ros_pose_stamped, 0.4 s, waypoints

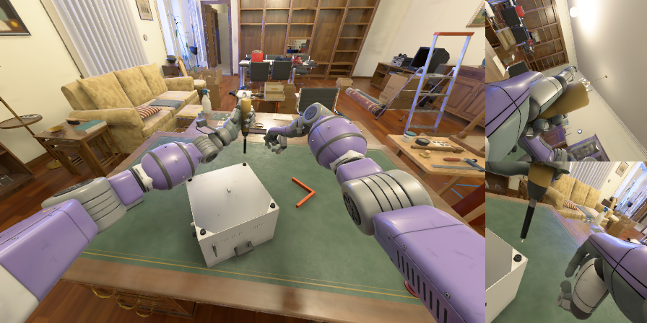R 695 -35 248, -1 21 -98, 73 67 14, 2, tips 18 35 106, 18 59 108, 6 44 74, -10 41 66. L 664 15 425, 8 -93 37, -99 -10 -2, 0, tips 66 -95 79, 21 -31 78, 5 -27 63, -11 -27 54. Base. Head 7 39. Camera 146 11 622, 77 10 -62, 13 -99 0
right_pose: {position: {x: 0.6951, y: -0.0355, z: 0.2478}, orientation: {x: -0.395, y: -0.913, z: -0.095, w: 0.046}}
right_gripper: {position: 0.0016}
right_thumb: {thumb_x: 0.0178, thumb_y: 0.0348, thumb_z: 0.1059}
right_index: {index_x: 0.0183, index_y: 0.0592, index_z: 0.1079}
right_middle: {middle_x: 0.0064, middle_y: 0.0437, middle_z: 0.0744}
right_ring: {ring_x: -0.0097, ring_y: 0.0405, ring_z: 0.0661}
left_pose: {position: {x: 0.6638, y: 0.0151, z: 0.4247}, orientation: {x: 0.412, y: -0.384, z: 0.616, w: 0.551}}
left_gripper: {position: 0.0000}
left_thumb: {thumb_x: 0.0659, thumb_y: -0.0953, thumb_z: 0.0789}
left_index: {index_x: 0.0209, index_y: -0.0312, index_z: 0.0783}
left_middle: {middle_x: 0.0047, middle_y: -0.0270, middle_z: 0.0632}
left_ring: {ring_x: -0.0111, ring_y: -0.0271, ring_z: 0.0539}
base: {forward: 0.0000, left: 0.0000, turn_left: 0.000}
head: {pan: 0.126, tilt: 0.675}

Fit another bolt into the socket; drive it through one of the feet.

right_pose: {position: {x: 0.6949, y: -0.0355, z: 0.2479}, orientation: {x: -0.395, y: -0.913, z: -0.095, w: 0.046}}
right_gripper: {position: 0.0011}
right_thumb: {thumb_x: 0.0178, thumb_y: 0.0349, thumb_z: 0.1059}
right_index: {index_x: 0.0188, index_y: 0.0592, index_z: 0.1073}
right_middle: {middle_x: 0.0064, middle_y: 0.0439, middle_z: 0.0745}
right_ring: {ring_x: -0.0097, ring_y: 0.0405, ring_z: 0.0662}
left_pose: {position: {x: 0.6646, y: 0.0162, z: 0.3965}, orientation: {x: 0.413, y: -0.385, z: 0.615, w: 0.550}}
left_thumb: {thumb_x: 0.0642, thumb_y: -0.0954, thumb_z: 0.0801}
left_index: {index_x: 0.0213, index_y: -0.0315, index_z: 0.0726}
left_middle: {middle_x: 0.0048, middle_y: -0.0291, middle_z: 0.0612}
left_ring: {ring_x: -0.0112, ring_y: -0.0292, ring_z: 0.0507}
base: {forward: 0.0000, left: 0.0003, turn_left: 0.000}
head: {pan: 0.124, tilt: 0.677}
